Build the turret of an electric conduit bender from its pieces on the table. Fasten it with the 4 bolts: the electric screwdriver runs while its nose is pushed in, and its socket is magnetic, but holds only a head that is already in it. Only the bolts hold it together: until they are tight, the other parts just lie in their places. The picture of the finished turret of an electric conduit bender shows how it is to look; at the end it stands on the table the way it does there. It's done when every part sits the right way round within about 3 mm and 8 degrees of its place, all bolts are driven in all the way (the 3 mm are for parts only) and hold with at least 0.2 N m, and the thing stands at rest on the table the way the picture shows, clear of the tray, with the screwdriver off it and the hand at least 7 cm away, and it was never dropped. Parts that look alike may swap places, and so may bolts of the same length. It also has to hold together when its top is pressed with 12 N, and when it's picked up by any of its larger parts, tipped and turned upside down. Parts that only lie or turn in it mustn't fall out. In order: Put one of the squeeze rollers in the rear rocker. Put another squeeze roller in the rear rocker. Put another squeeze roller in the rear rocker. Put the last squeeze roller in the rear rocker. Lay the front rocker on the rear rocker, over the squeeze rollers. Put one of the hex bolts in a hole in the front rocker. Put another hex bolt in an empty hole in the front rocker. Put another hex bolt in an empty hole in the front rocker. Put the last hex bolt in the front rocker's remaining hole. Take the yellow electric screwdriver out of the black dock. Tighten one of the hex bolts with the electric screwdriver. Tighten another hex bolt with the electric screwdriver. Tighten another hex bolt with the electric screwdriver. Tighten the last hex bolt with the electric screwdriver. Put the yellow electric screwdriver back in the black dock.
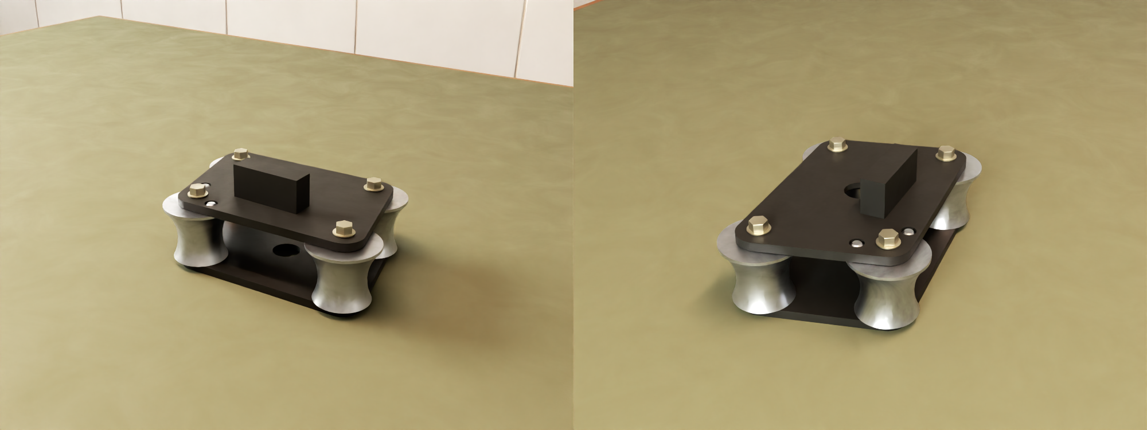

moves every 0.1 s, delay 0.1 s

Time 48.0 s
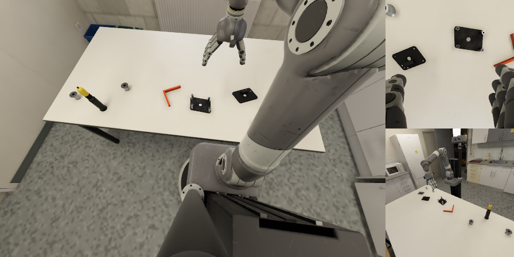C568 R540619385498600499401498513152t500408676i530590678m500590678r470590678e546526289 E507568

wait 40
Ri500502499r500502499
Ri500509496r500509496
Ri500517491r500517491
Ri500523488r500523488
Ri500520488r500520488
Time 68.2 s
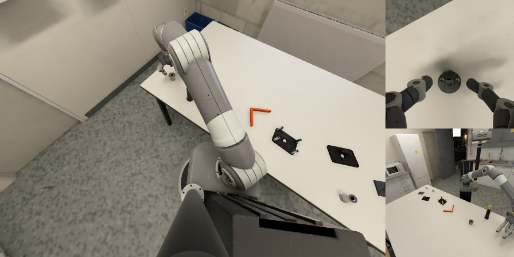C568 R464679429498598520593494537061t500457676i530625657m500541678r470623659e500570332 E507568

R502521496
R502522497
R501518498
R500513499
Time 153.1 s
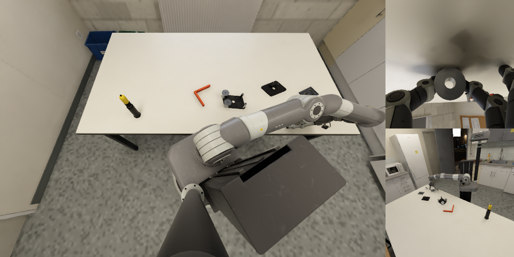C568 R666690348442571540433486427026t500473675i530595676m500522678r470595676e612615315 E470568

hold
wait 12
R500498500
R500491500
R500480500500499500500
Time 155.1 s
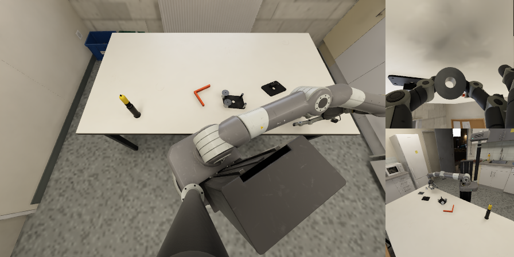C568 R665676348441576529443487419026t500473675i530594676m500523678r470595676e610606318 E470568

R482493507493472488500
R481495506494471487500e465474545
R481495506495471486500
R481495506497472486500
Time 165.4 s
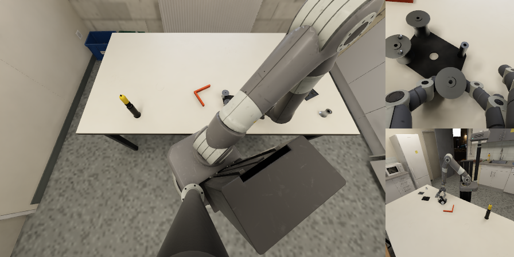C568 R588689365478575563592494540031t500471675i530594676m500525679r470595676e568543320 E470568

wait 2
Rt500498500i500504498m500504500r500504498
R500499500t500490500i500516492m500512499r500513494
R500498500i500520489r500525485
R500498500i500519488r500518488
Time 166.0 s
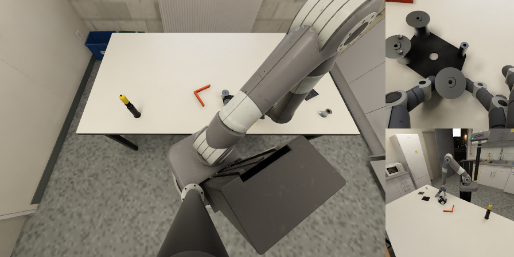C568 R588689365478575563592494540044t500466676i530604672m500533678r470603672e568543320 E470568

Rt500496500i500514490m500503500r500514489
Ri500511491r500509493
hold
Ri500503497r500503497
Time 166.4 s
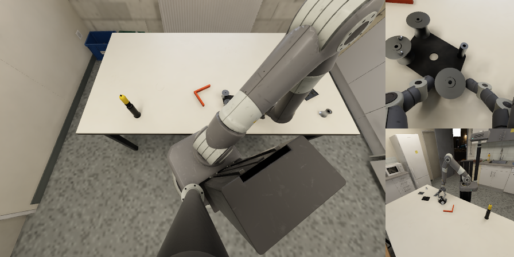C568 R588688365478575563592494540055t500460675i530622660m500538678r470623658e568543320 E470568

Ri500505496
Ri500503497r500501499
Ri500504497r500503497
Rr500503497
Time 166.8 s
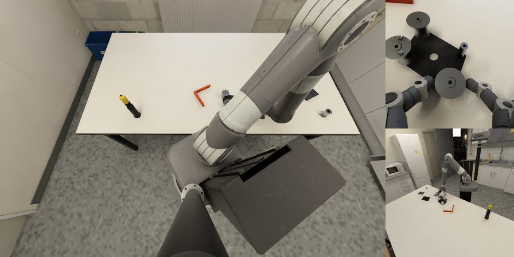C568 R588688365478575563592494540055t500460675i530623658m500539678r470621660e568543320 E470568

Ri500501499r500504496
Rr500503497
Rr500503497
Ri500503498
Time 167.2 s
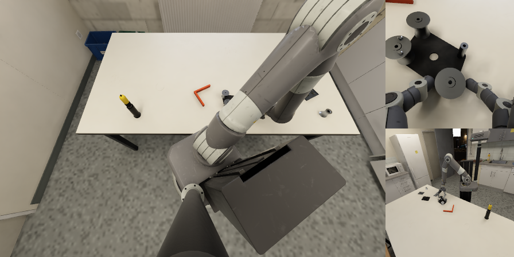C568 R588688365478575563592494540055t500460675i530623659m500539678r470620661e568543320 E470568

hold
Ri500502498r500503497
Rr500506494
hold
Rr500507494
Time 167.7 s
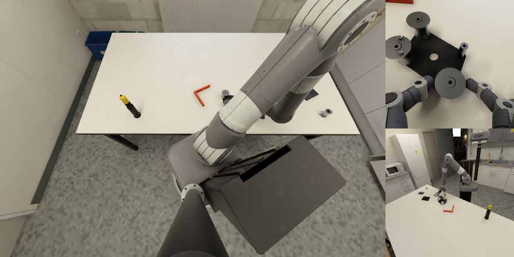C568 R588688365478575563592494540055t500460675i530625656m500539678r470618663e568543320 E470568

hold
Rr500503497
Rr500503497
hold
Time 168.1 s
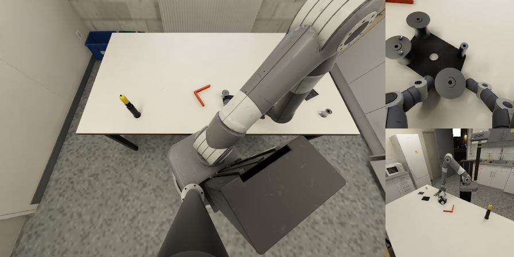C568 R588688365478575563592494540055t500460675i530625657m500539678r470623659e568543320 E470568

Rr500505496
hold
Rr500503497
hold
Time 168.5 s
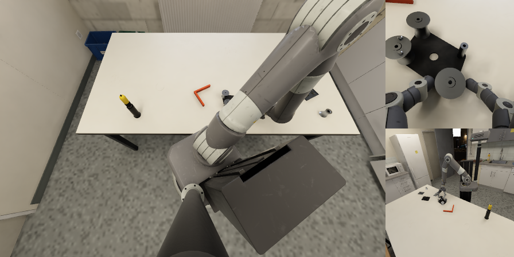C568 R588688365478575563592494540055t500460675i530625657m500539678r470624658e568543320 E470568

hold
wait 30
R500498500
R500493500
R499486499
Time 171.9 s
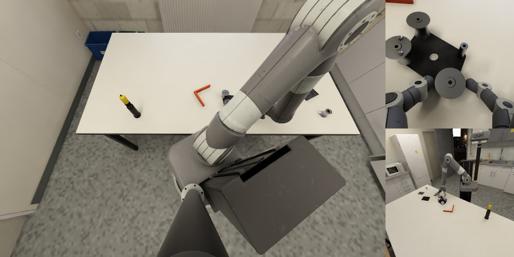C568 R588688365478575563592494540055t500460675i530625657m500539678r470625656e568543320 E470568

R499478500
R500472500
R500473501
R500477500
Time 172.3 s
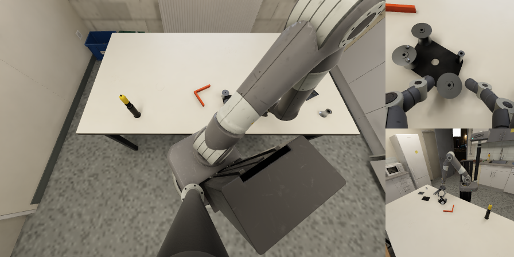C568 R588679365478575563592494540055t500460675i530625657m500539678r470625656e561537315 E470568

R500484500
R500489500
hold
R501499500
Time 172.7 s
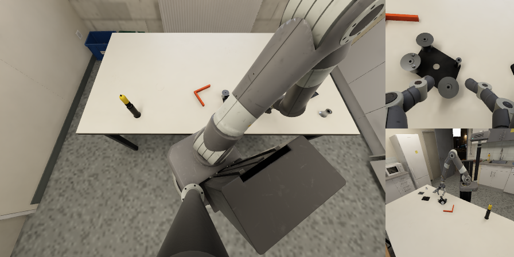C568 R588671365478575563592494540055t500460675i530625657m500539678r470625656e555533311 E470568

hold
R500500500
hold
R500500500 B498500497
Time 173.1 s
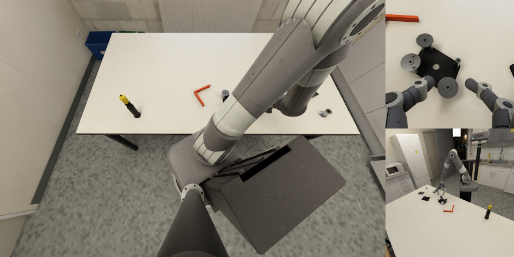C568 R588671365478575563592494540055t500460675i530625657m500539678r470625656e555533311 E470568

R504500498500501500500 B491500487
R510500493500503500500 B481500472
R517499488500505500500 B472501458
R519499487500506500500 B465502446
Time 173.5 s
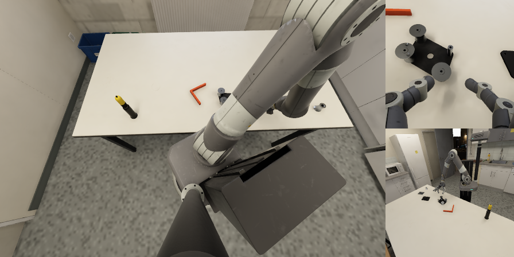C568 R592671363480575563593494537055t500460675i530625657m500539678r470625656e554533312 E470568

R518500487500505500500 B459502438
R515500489500504500500 B455503433
R511499492500503500500 B452503429
R507499494500503500500 B452503430
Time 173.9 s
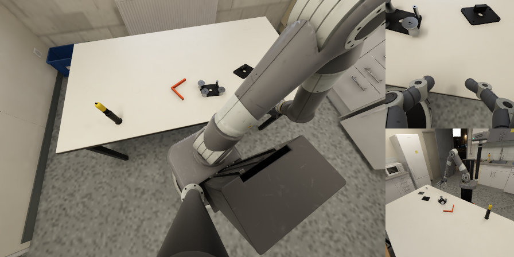C568 R599671359484575564595494530055t500460675i530625657m500539678r470625656e555533312 E470568

B454503433
R498500502501500500500 B459503439
R493500505500498500500 B465502448
R488500508500496500500 B472501461
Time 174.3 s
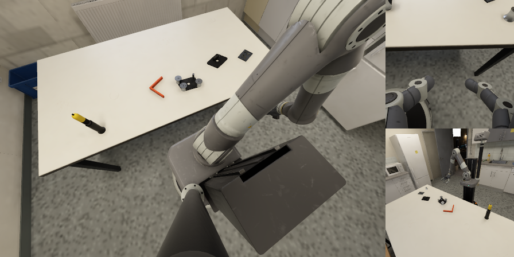C568 R600671358485575565596494529055t500460675i530625657m500539678r470625656e557533312 E470568

R484500511500495500500 B481501474
R482500512500495500500 B491501486
R482500512500495499500 B499501494
R485501510499496499500 B503501492
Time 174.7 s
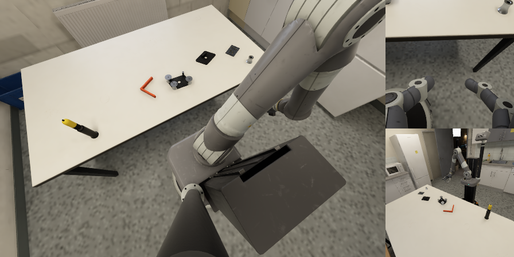C568 R593671363480575564593494536055t500460675i530625657m500539678r470625656e557533310 E470568

R495500503 B506500483
R505500497500501500500 B508500474
R509500494500503500500 B511500467
R509500493500503501500 B513500461
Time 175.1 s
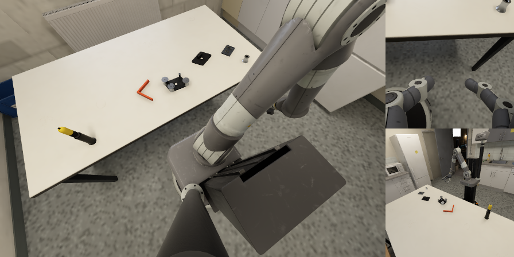C568 R592671363480575563593494537055t500460675i530625657m500539678r470625656e555533310 E470568

R509500493500503500500 B515500454
R510500492500503500500 B517500447
R509500492500503500500 B519499440
R509500493500503500500 B521499434
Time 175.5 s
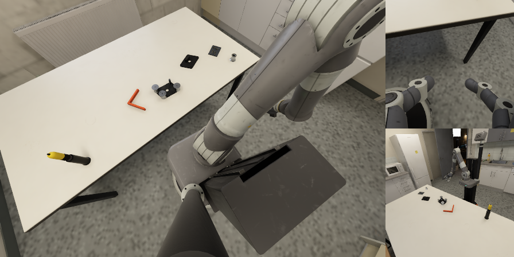C568 R596671360483575564594494532055t500460675i530625657m500539678r470625656e557533309 E470568

R508500494500503500500 B523499431
R507500495500503500500 B524499426
R506500495 B525498421
R506500494500502500500 B526498418
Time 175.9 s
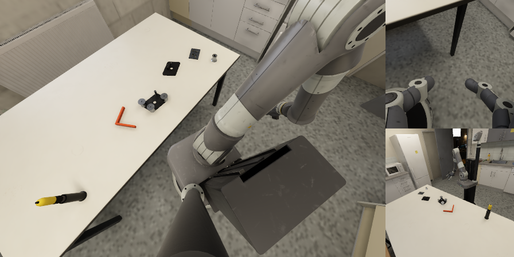C568 R600671357485575564596494528055t500460675i530625657m500539678r470625656e558533309 E470568

R505500496 B526498418
R503500498500501500500 B527498417
R502500498 B527498416
R501500499500501500500 B527498416
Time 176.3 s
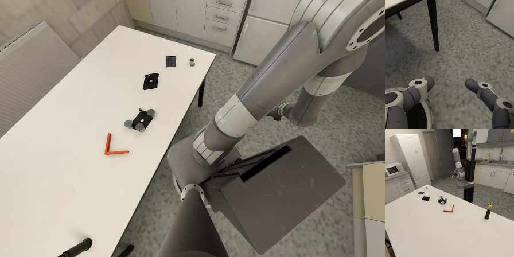C568 R601671356486575565596494527055t500460675i530625657m500539678r470625656e558533308 E470568

B527498417
B526498419
R499500502 B525498421
R498500503500499500500 B524498425
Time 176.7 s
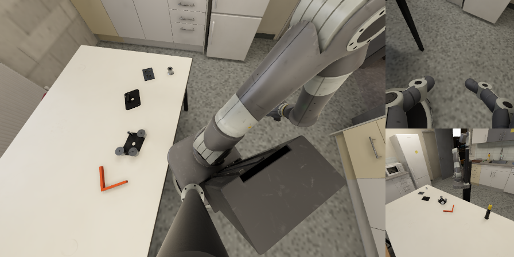C568 R602671355487575565596495526055t500460675i530625657m500539678r470625656e559533308 E470568

R496500504500498500500 B523498430
R495500505500498500500 B522498435
R494499505500498500500 B520498441
R493499506500497500500 B518498447
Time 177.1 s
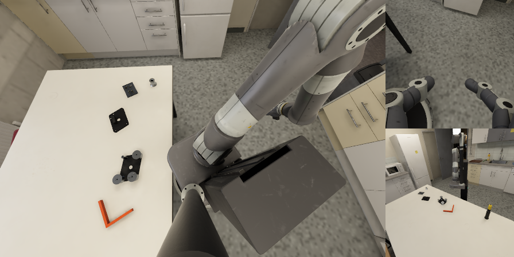C568 R600671357485575564596495528055t500460675i530625657m500539678r470625656e558533309 E470568

R492500507500497500500 B515499454
R492500507500497500500 B513499461
R491500507500497500500 B511499467
R491500507500497500500 B509499474
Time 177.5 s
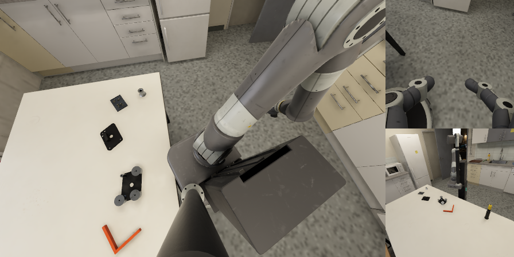C568 R596671360482575564594495533055t500460675i530625657m500539678r470625656e557533310 E470568

R490500507500497500500 B506499482
R490500507500497500500 B504499490
R490500507501497500500
R490500507500497500500
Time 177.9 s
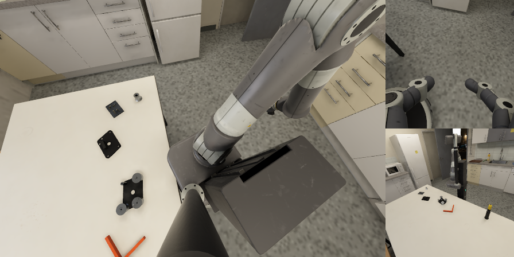C568 R592671364479575563593494537055t500460675i530625657m500539678r470625656e556533311 E470568

R493500504500498500500
R496500502
R498500501
hold
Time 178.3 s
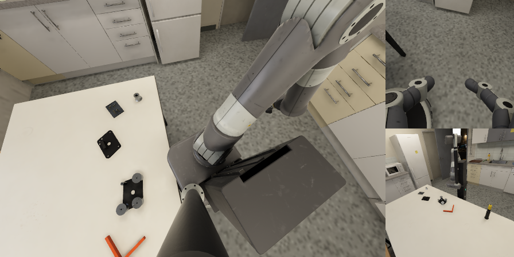C568 R589671365478575562592494539055t500460675i530625657m500539678r470625656e555533311 E470568

hold
hold
hold
hold
B500500500
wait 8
R500499500t500496500m500503500
R500491500
R498481500
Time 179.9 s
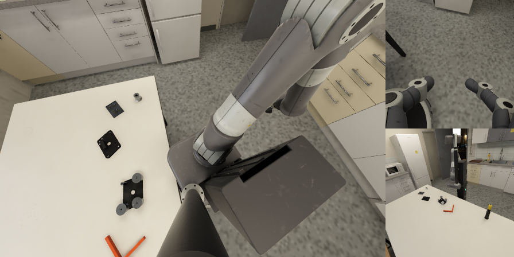C568 R589670365478575562592494539058t500459675i530625657m500540678r470625656e555533311 E470568

R491471504497496498500
R481465508494491497500
R468473513491485494500
R457487517488479491500
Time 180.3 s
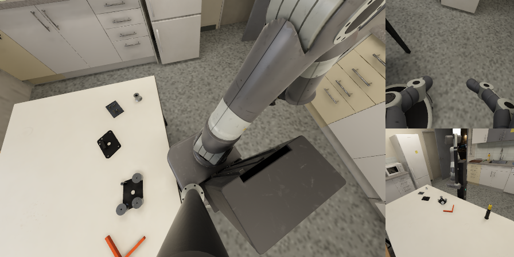C568 R583658367476579556588493548061t500457675i530625657m500541678r470625656e544527303 E470568

R451496520486476489500
R449500520487476487500
R449500520489476486500
R449500519490477486500
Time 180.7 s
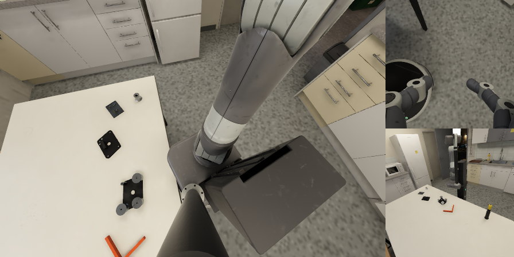C568 R561657374476592530564492577061t500456675i530625657m500541678r470625656e532524299 E470568

R449501519492477485500
R448502519493476484500
R447502517495477484500
R447501516496477483500
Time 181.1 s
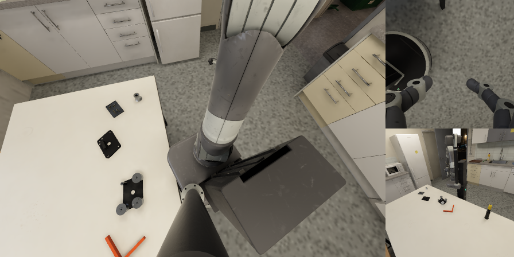C568 R539658382492599512530491595061t500456675i530625657m500541678r470625656e525524301 E470568

R447501514498478483500
R447502514499479484500
R447502512500479485500
R448502510502479486500
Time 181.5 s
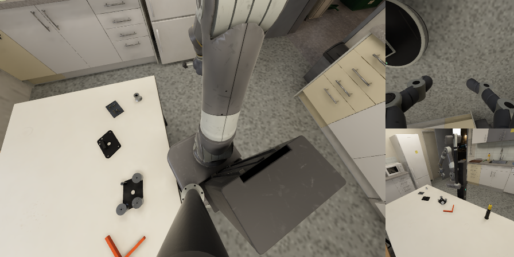C568 R516659388514599509495491599061t500456675i530625657m500541678r470625656e517525307 E470568

R447503507503481486500
R446503506504482487500
R446503504505483488500
R446502502505484489500
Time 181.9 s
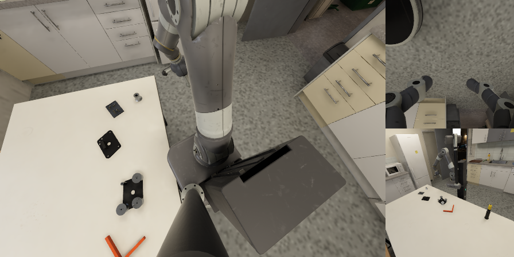C568 R493660392529593520465491593061t500456675i530625657m500541678r470625656e507528312 E470568

R446503499505485490500
R446504499505486491500
R447504496505487492500
R448503494505488493500
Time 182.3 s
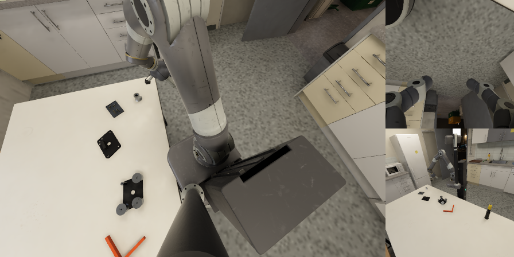C568 R470661393537586534444491582061t500456675i530625657m500541678r470625656e493532315 E470568

R449503491505490494500
R448503489504491495500e473513502
R448503489504492496500
R449503489504492496500
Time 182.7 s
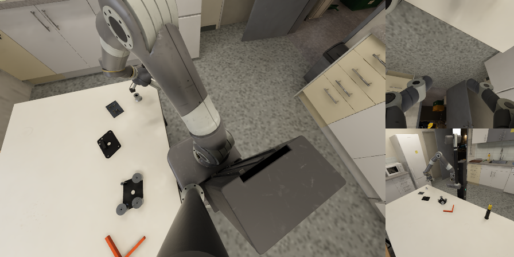C568 R446662389538580546431492572061t500456675i530625657m500541678r470625656e480538316 E470568

R449503488504492496500
R449503488504493497500
R451504488504493497500
R454507489504493497500
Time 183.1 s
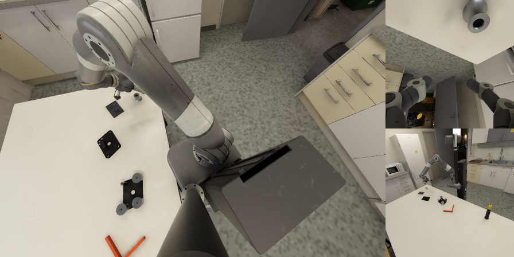C568 R424663385537575554423492564061t500456675i530625657m500541678r470625656e467545315 E470568

R463513491503494498500
R474519494503496498500
R485523497502497499500
R492525498
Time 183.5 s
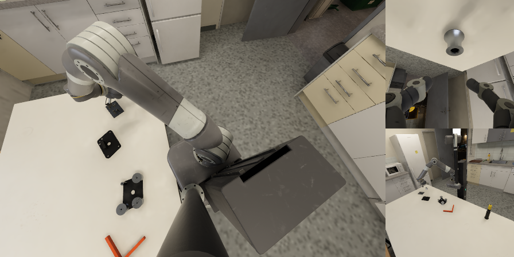C568 R409669382536571560419493558061t500456675i530625657m500541678r470625656e455555313 E470568

R497521499
R500516499
R500508500
hold
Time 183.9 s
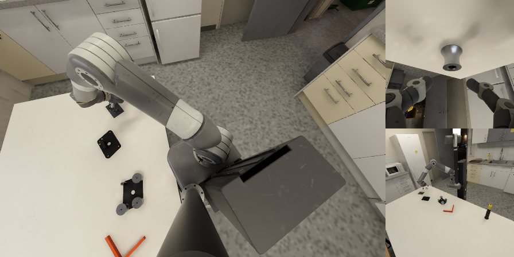C568 R408678381536571561418492557061t500456675i530625657m500541678r470625656e450561313 E470568

hold
hold
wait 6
R500505501
R500513503
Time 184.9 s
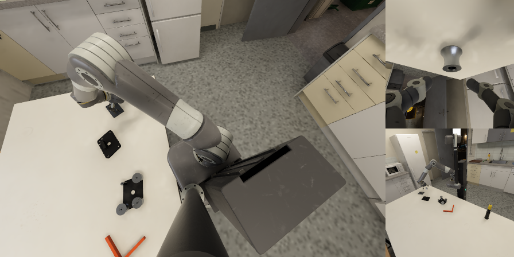C568 R407678381535571561418492557061t500456675i530625657m500541678r470625656e450561314 E470568

R500520504
R499523504
R499520503e494513507
R500515501
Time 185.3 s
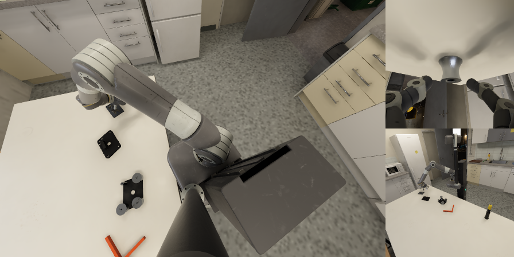C568 R407685383536571561418492557061t500456675i530625657m500541678r470625656e447566315 E470568

R501509500
hold
hold
Rt500500501m500499500
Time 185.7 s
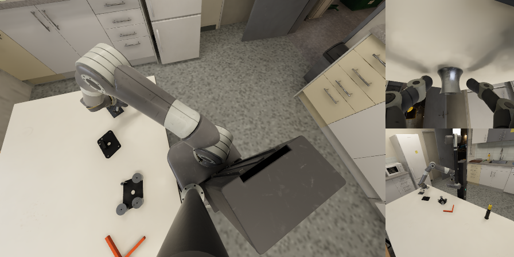C568 R407690383535571561418492557061t500456675i530625657m500541678r470625656e446569317 E470568

Rt500504500m500495500
hold
Rt500505500m500495500
Rt500505500m500495500
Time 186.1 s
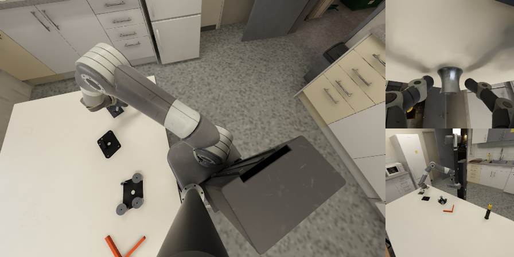C568 R407690383535571561418492557055t500459676i530625657m500537678r470625656e446569317 E470568

Rt500505500m500495500
Rt500505500m500495500
Rt500505500m500495500
Rt500505500m500495500
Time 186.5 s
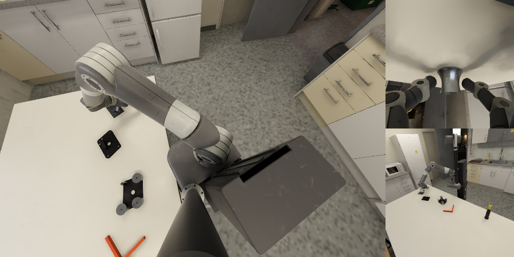C568 R407690383535571561418492557044t500464676i530625657m500532678r470625656e446569317 E470568

Rt500505500m500495500
Rt500505500m500495500
Rt500504500m500495500
Rt500504500m500501500
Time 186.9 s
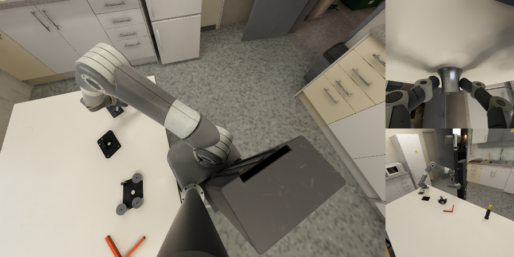C568 R407690383535571561418492557034t500470676i530625657m500527678r470625656e446569317 E470568

R500500500t500504500m500501500
Rt500504500
Rt500501500m500498499
Rt500507498i500496503m500486496r500496504
Rt500514495i500493506m500475491r500493506
Rt500519493i500493506m500470488r500493506
